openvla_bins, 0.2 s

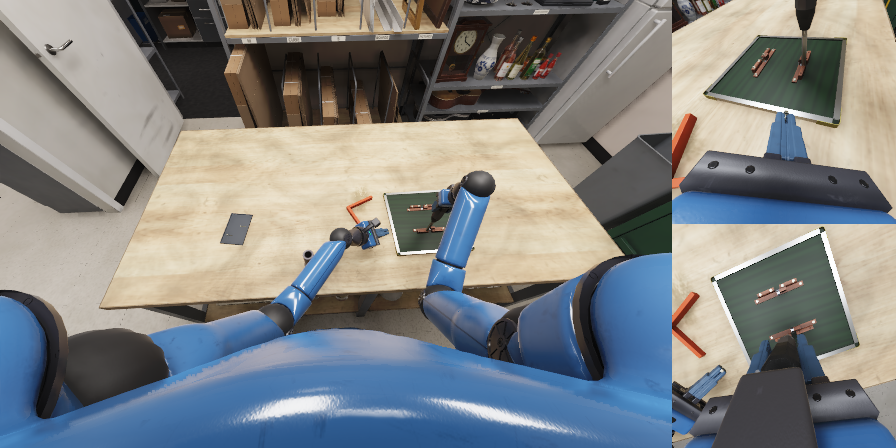R 374 -56 797, 4 20 98, 99 10 -6, 37. L 187 33 874, 77 -7 64, 29 92 -25, 2. Base. Camera 829, 0 -52 -86

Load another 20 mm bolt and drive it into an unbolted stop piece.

128 128 129 128 128 128 74 162 136 131 109 134 123 1 128 128 128
